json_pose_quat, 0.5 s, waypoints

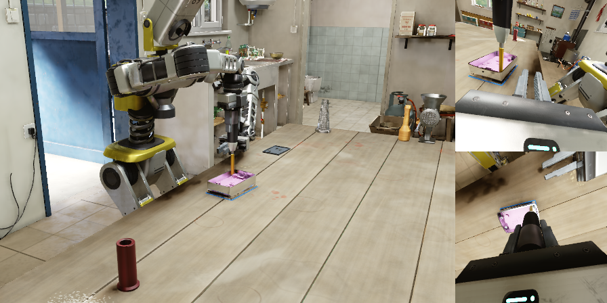R 312 13 200, 0 1 -100, 15 99 1, 36. L 232 91 86, 0 -100 -6, -100 0 -1, 14. Base. Camera 967 -1302 553, -44 85 -29, 89 46 1
{"right": {"position": [0.312, 0.013, 0.200], "rotation": [0.001, 0.075, 0.997, 0.003], "gripper": 0.036}, "left": {"position": [0.232, 0.091, 0.086], "rotation": [0.483, 0.513, -0.517, 0.486], "gripper": 0.014}, "base": [0.000, 0.000, 0.000]}

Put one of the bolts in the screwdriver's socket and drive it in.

{"right": {"position": [0.312, 0.014, 0.194], "rotation": [-0.001, 0.075, 0.997, 0.004], "gripper": 0.026}, "left": {"rotation": [0.483, 0.512, -0.517, 0.487]}}
